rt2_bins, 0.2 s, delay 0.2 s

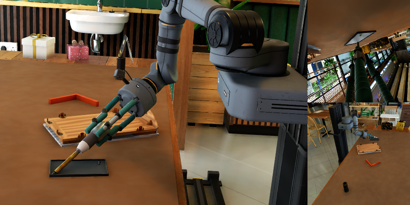R 474 4 76, 59 66 -46, -81 47 -35, 37. Base. Camera 337 1227 528, -1 -96 -28, -100 -1 6

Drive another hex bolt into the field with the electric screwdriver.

0 129 129 128 128 128 128 216 128 128 128
